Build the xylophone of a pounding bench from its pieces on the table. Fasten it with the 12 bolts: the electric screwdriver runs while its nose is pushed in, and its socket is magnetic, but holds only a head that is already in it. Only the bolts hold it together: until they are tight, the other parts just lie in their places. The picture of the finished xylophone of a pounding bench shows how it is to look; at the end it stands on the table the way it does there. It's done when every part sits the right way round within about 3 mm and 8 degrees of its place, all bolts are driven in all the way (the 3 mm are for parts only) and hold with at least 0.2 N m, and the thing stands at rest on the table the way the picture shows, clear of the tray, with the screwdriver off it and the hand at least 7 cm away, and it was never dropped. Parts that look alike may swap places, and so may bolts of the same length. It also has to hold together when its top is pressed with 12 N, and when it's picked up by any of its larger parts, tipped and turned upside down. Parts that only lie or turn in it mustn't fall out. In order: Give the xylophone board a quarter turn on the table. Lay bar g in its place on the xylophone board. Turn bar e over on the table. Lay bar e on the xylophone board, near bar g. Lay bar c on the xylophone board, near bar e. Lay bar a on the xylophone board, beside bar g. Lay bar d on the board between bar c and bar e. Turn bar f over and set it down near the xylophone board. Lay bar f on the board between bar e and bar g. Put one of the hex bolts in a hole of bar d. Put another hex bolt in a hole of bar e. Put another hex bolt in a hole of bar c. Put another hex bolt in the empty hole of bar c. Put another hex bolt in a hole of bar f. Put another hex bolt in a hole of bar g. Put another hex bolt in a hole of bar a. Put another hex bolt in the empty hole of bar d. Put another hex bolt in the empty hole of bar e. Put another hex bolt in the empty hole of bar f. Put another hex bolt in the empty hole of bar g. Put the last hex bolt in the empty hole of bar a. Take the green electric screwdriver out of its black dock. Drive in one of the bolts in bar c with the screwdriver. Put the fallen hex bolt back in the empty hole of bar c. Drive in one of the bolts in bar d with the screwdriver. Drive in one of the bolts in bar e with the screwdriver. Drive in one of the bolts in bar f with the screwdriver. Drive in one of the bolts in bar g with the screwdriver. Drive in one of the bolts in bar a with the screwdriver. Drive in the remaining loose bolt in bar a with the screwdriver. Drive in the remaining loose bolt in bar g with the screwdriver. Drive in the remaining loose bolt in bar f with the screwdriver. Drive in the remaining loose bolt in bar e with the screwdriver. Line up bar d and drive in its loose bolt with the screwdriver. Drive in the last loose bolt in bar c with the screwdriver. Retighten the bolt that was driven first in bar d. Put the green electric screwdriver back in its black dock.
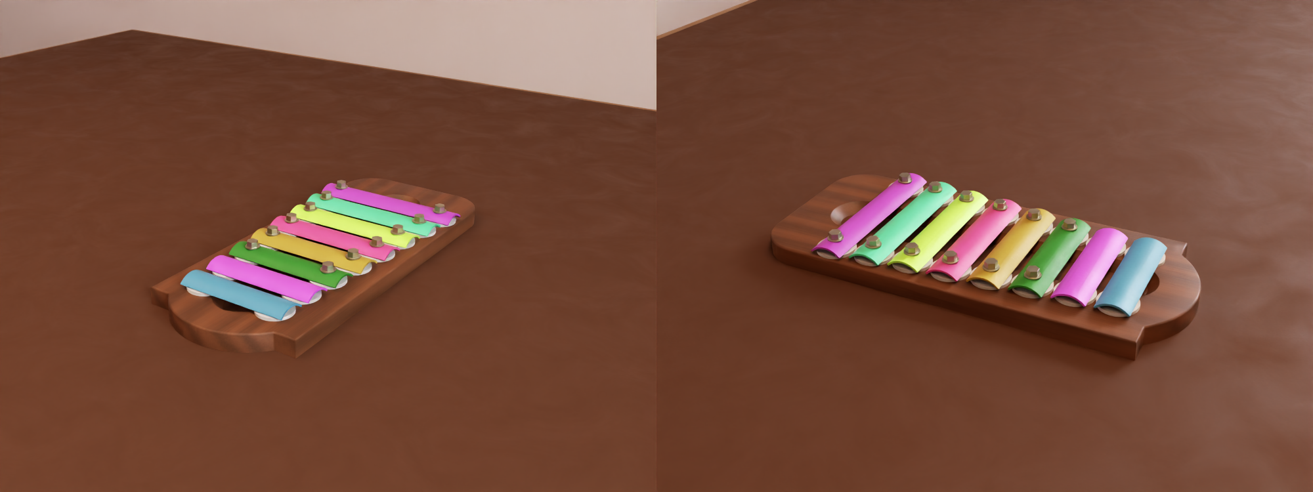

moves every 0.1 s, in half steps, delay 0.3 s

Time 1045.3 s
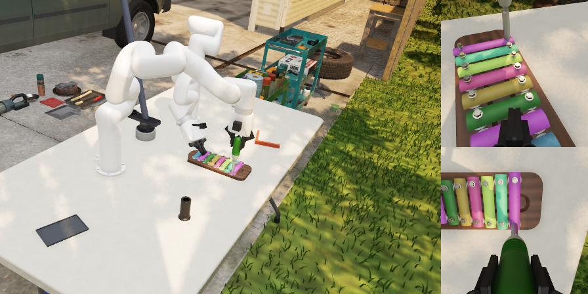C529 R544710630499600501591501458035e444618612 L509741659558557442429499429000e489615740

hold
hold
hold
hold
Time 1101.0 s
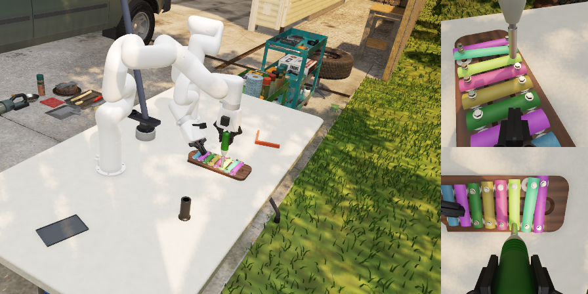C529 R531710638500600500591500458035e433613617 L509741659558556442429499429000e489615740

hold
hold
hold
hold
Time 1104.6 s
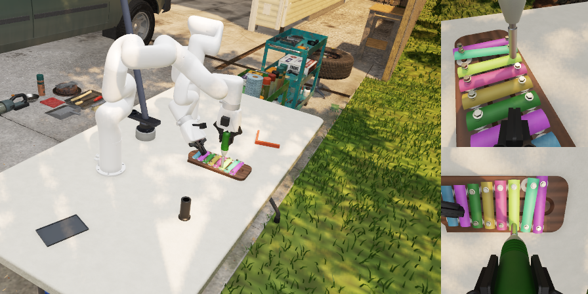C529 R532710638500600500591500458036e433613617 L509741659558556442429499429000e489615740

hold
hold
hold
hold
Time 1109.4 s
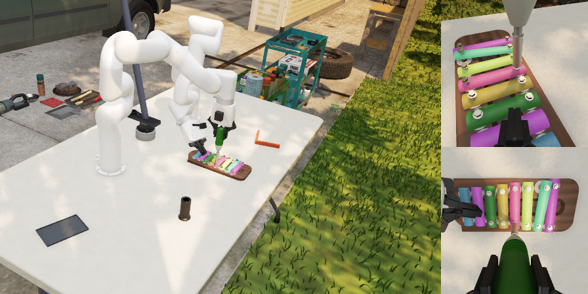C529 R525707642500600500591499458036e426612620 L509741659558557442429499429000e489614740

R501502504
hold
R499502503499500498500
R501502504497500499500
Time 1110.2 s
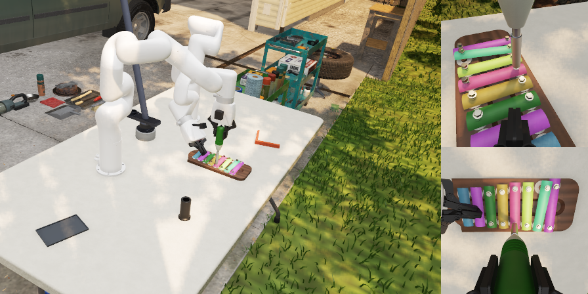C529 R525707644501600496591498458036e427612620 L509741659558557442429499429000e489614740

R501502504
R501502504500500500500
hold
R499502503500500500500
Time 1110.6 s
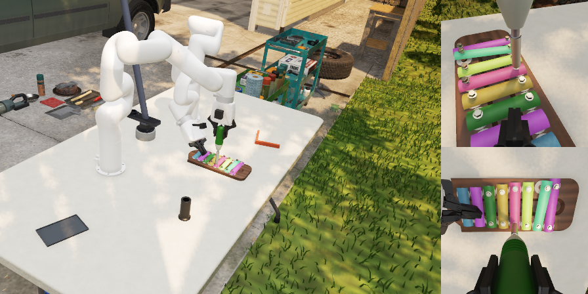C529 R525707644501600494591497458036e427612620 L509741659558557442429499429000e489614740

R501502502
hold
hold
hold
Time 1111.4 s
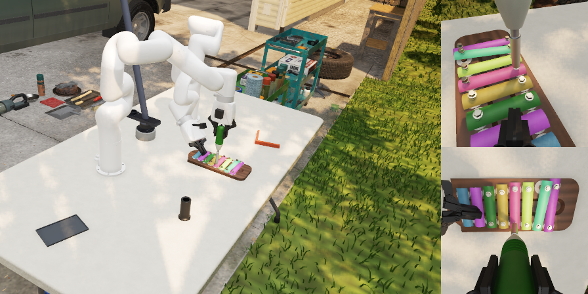C529 R525707645500600494591497458036e428612620 L509741659558557442429499429000e489614740

hold
hold
hold
hold
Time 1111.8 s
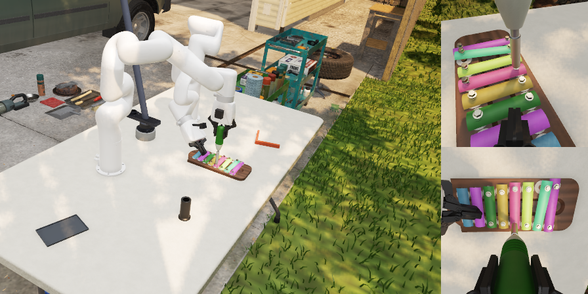C529 R525707645500600494591497458036e428612620 L509741659558557442429499429000e489614740

hold
hold
hold
hold
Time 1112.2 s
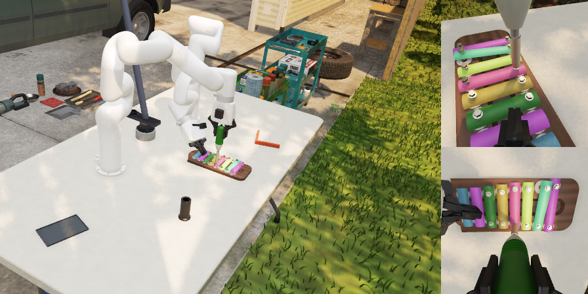C529 R525707645500600494591497458036e428612620 L509741659558557442429499429000e489614740

hold
hold
hold
hold
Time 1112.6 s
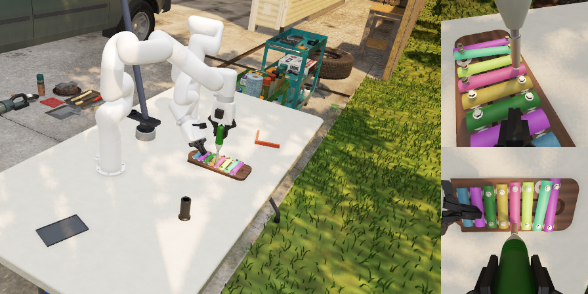C529 R525707645500600494591497458036e428612620 L509741659558557442429499429000e489614740

hold
hold
hold
hold
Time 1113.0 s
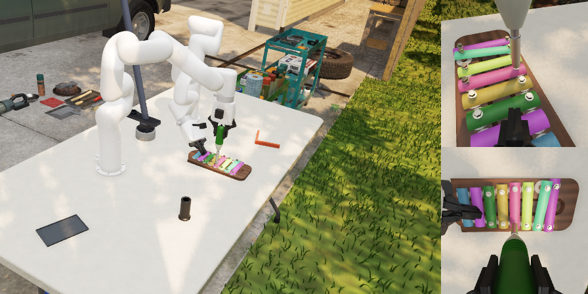C529 R525707645500600494591497458036e428612620 L509741659558557442429499429000e489614740

hold
hold
hold
hold
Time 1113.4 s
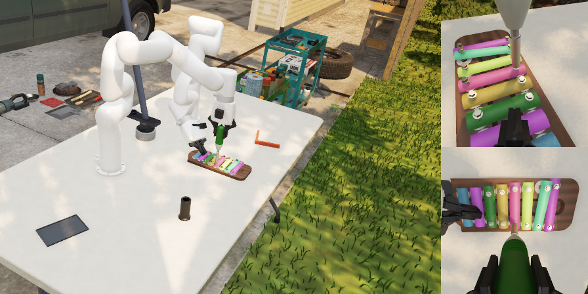C529 R525707645500600494591497458036e428612620 L509741659558557442429499429000e489614740

hold
hold
hold
hold
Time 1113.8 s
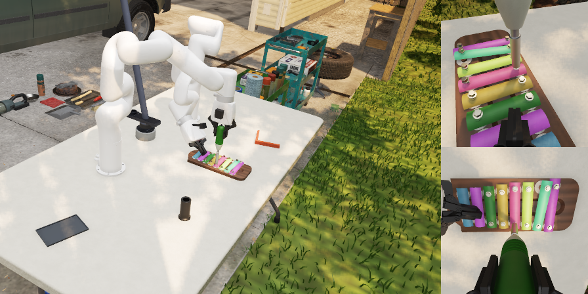C529 R525707645500600494591497458036e428612620 L509741659558557442429499429000e489614740

hold
hold
hold
hold
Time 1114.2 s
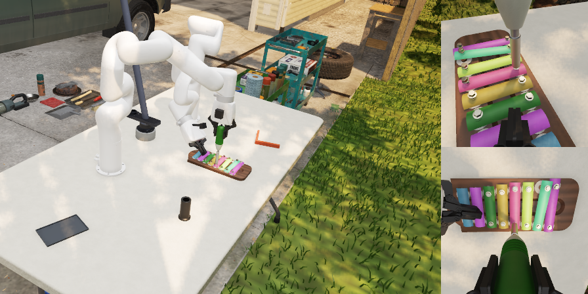C529 R525707645500600494591497458036e428612620 L509741659558557442429499429000e489614740

hold
hold
hold
hold
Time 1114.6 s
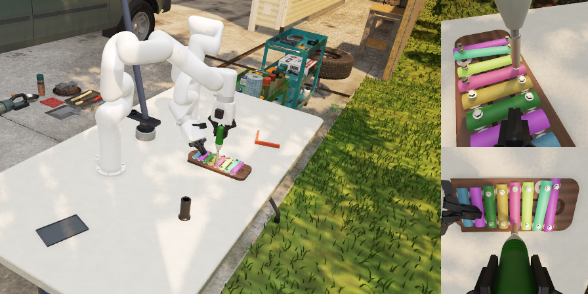C529 R525707645500600494591497458036e428612620 L509741659558557442429499429000e489614740

hold
hold
hold
hold
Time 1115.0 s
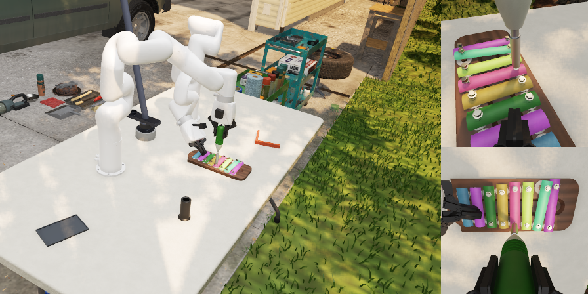C529 R525707645500600494591497458036e428612620 L509741659558557442429499429000e489614740

hold
hold
hold
hold
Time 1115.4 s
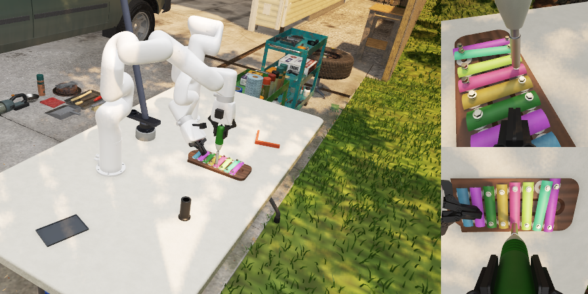C529 R525707645500600494591497458036e428612620 L509741659558557442429499429000e489614740

hold
hold
R502504506497500499500
R501508512492500498500
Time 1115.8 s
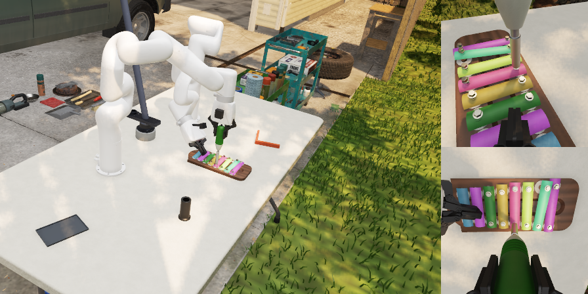C529 R525707645500600494591497458036e428612620 L509741659558557442429499429000e489614740

R500510514489500498500
R501510512490500499500
R501510509491500501500
R501506512490498499500
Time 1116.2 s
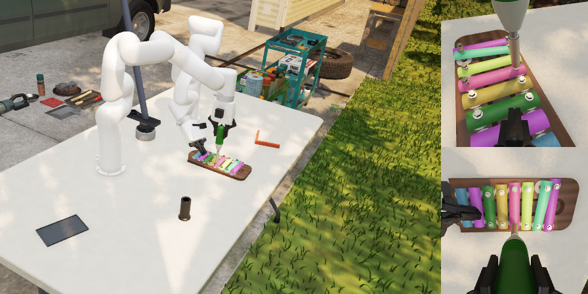C529 R525708646501599489591495458036e429612620 L509741659558557442429499429000e489614740

R500506507
hold
hold
hold
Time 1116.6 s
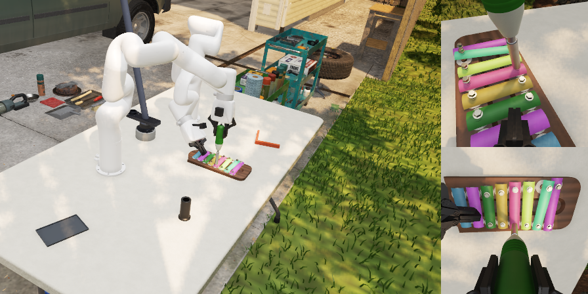C529 R525709649501598481591492460036e432613621 L509741659558557442429499429000e489614740

hold
hold
hold
hold
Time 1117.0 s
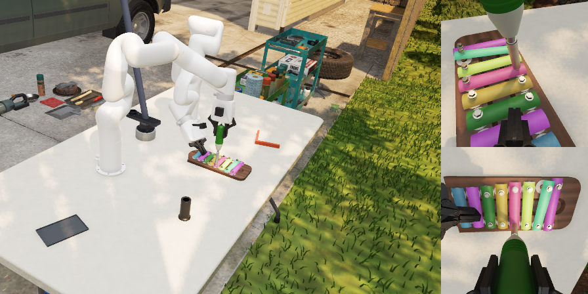C529 R525709649500598482591492459036e432613621 L509741659558557442429499429000e489614740

R501504497
R501504494504502499500
R501502490507502500500
R499502488509500499500
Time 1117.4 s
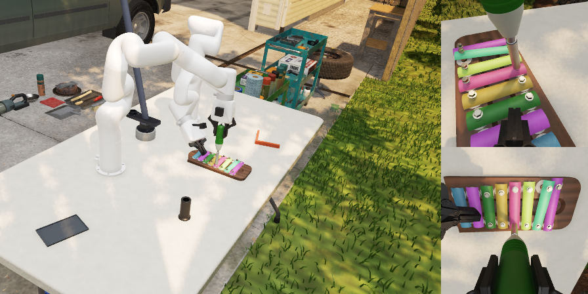C529 R525709649500598482591492459036e432613621 L509741659558557442429499429000e489614740

R499502488509500499500
R499500488509500499500
R501502487509500499500
R501502490507500500500
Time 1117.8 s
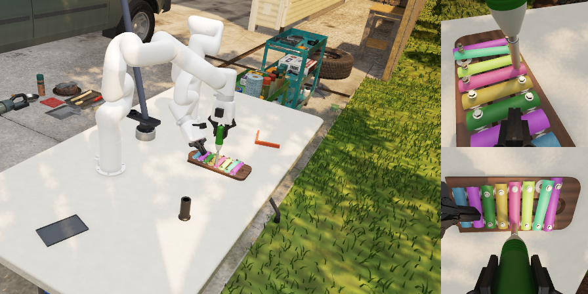C529 R525708647500599486591494459036e431613620 L509741659558556442429499429000e489614740

R501502490507500500500
R499500488508500497500
R499500488508500497500
R501500487509502499500
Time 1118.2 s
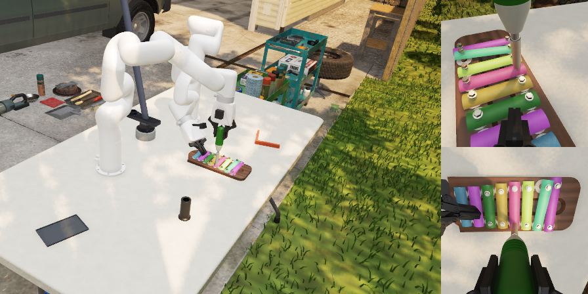C529 R525708645500600491591496458036e429612620 L509741659558557442429499429000e489614740

R501500487507500500500
R499498488506500498500
R499500491506500498500
R501502494
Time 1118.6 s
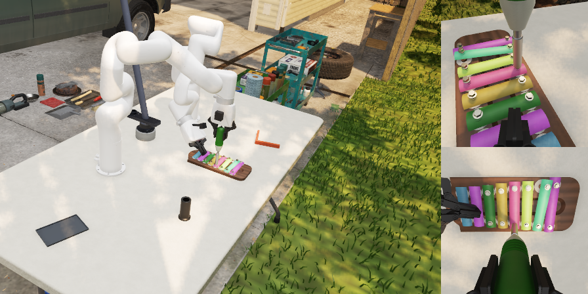C529 R525708643500600497591498458036e427612620 L509741659558557442429499429000e489614740

R502506496
R502510499
R500510500
R500510500
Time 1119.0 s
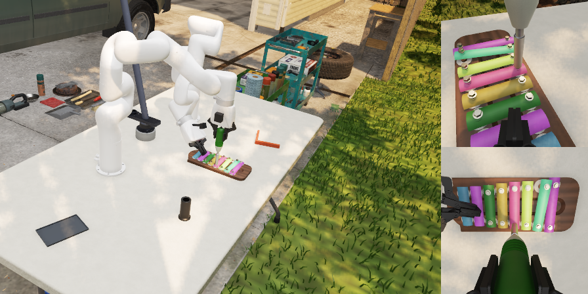C529 R525708641501600501591500458036e426612620 L509741659558557442429499429000e489614740

hold
hold
R499508498
hold
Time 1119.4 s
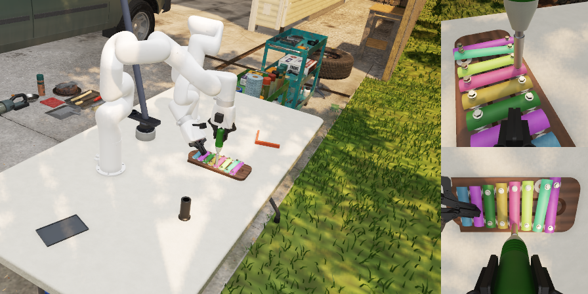C529 R525709641500600501591500458036e427612619 L509741659558557442429499429000e489614740

R499510498
hold
R500510500
R500510500
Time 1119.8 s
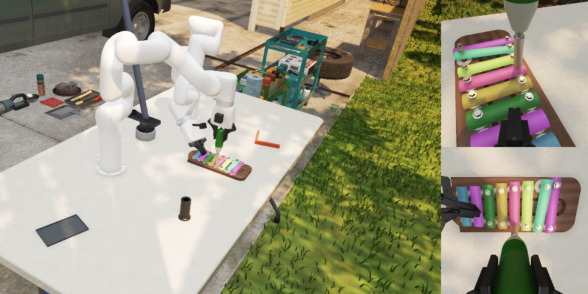C529 R525709641500600501591500458036e427612619 L509741659558557442429499429000e489614740

hold
R499510498
hold
R500510500
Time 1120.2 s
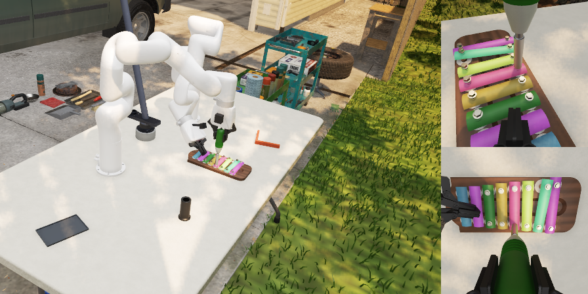C529 R525709641500600501591500458036e427612619 L509741659558557442429499429000e489614740

R500512500
hold
R499512498
hold
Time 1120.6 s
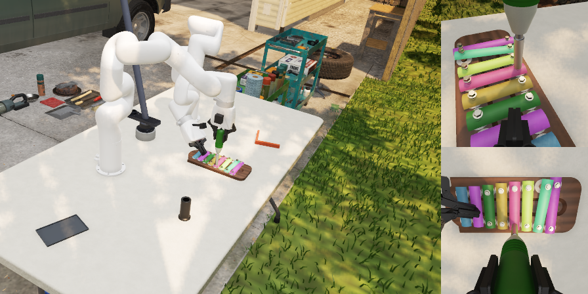C529 R525709641500600501591500458036e427612619 L509741659558557442429499429000e489615740

R499512498
R499514498
hold
R499514498
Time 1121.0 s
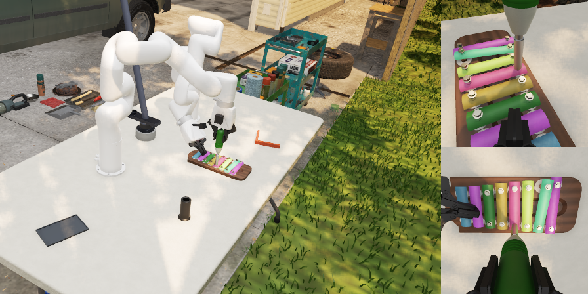C529 R525710641500600501591500458036e427612619 L509741659558557442429499429000e489615740

hold
R499514498
hold
R497514499
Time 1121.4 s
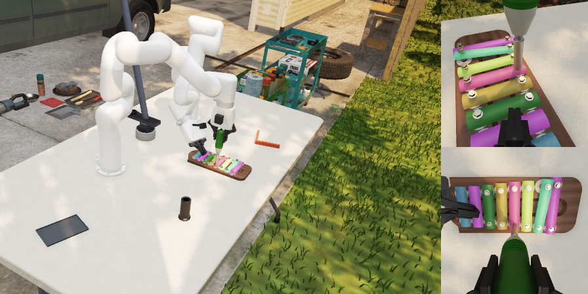C529 R525710641500600501591500458035e427612619 L509741659558557442429499429000e489615740

hold
hold
hold
hold
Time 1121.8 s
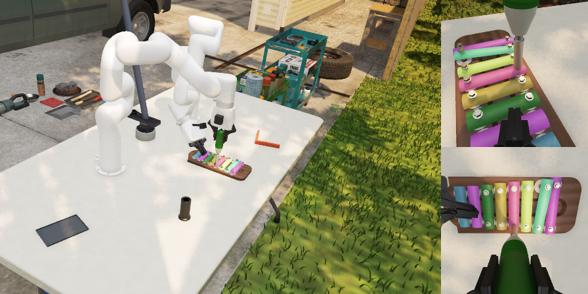C529 R525710641501600501591500458035e427612619 L509741659558556442429499429000e489615740

hold
hold
hold
hold
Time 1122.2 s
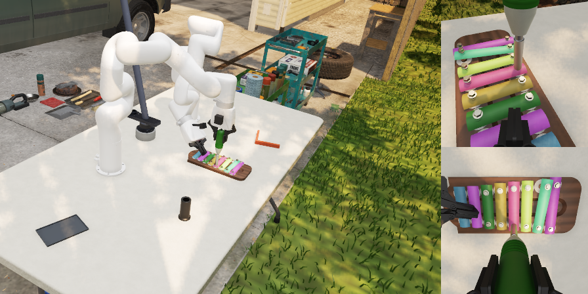C529 R525710641501600501591500458035e427612619 L509741659558556442429499429000e489615740

hold
hold
hold
hold
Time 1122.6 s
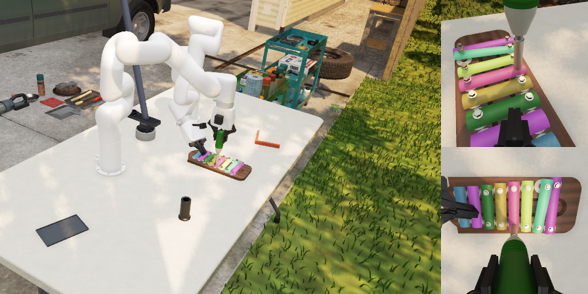C529 R525710641501600501591500458035e427612619 L509741659558556442429499429000e489615740

hold
hold
hold
hold
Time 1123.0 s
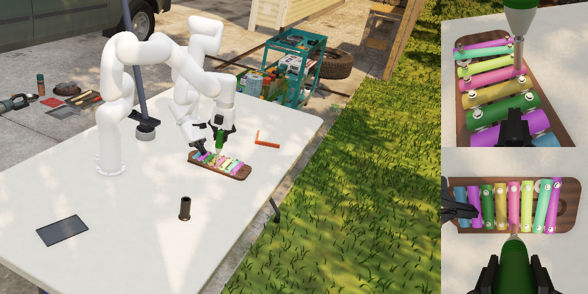C529 R525710641501600501591499458035e427612619 L509741659558556442429499429000e489615740

hold
hold
hold
hold
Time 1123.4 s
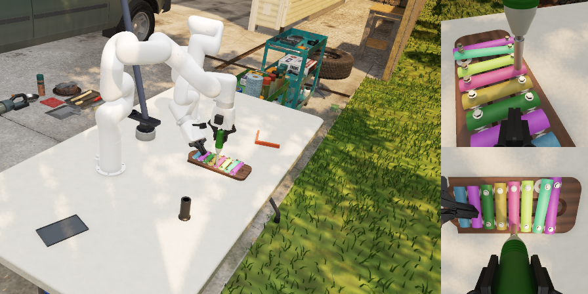C529 R525710641501600501591499458035e427612619 L509741659558556442429499429000e489615740

hold
hold
hold
hold
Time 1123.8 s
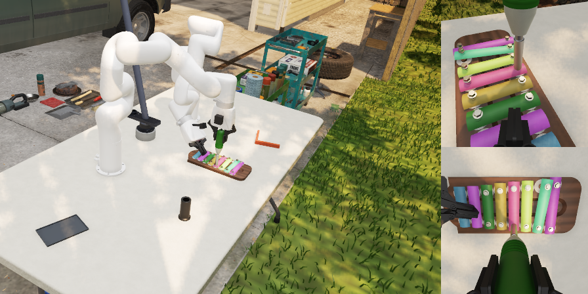C529 R525710641501600501591499458035e427612619 L509741659558556442429499429000e489615740

hold
hold
R499510498
R500500500
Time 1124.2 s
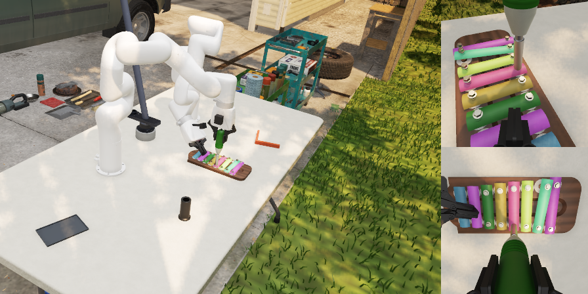C529 R525710641501600501591499458035e427612619 L509741659558556442429499429000e489615740

R500488500
R498478501
R494474502501500497500
R483472504505500497500
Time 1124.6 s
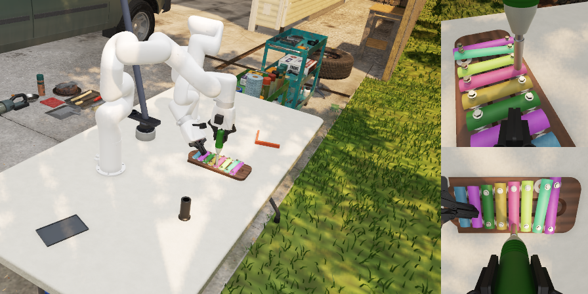C529 R525710641501600501591500458035e427612619 L509741659558557442429499429000e489614740

R472486504508500497500
R464498504508500497500
R472496504507500496500
R483496504
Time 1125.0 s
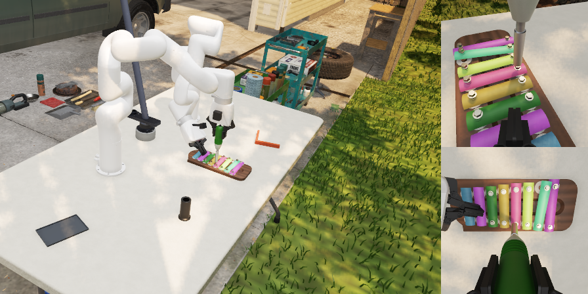C529 R522706642503600503591499458035e423611621 L509741659558557442429499429000e489614740

hold
R500498500
hold
hold
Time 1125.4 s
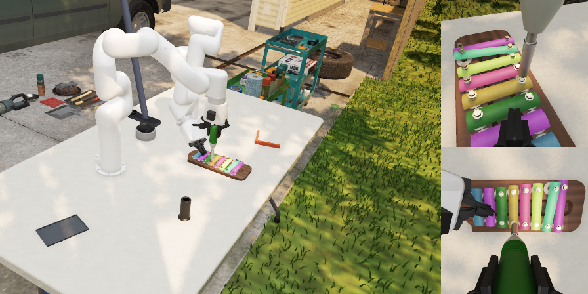C529 R518706643505600507591498458035e415610623 L509741659558557442429499429000e489614740

hold
hold
hold
hold
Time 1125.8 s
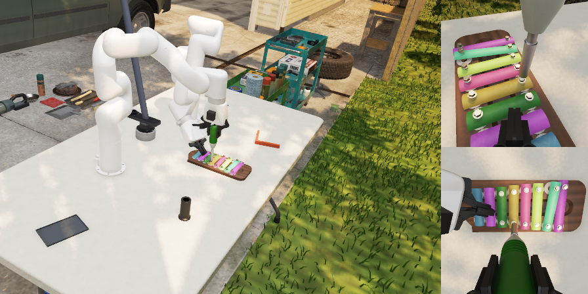C529 R517706643505600507591499458035e415610623 L509741659558557442429499429000e489614740

hold
R500502500501500502500
R500506500
R500506500
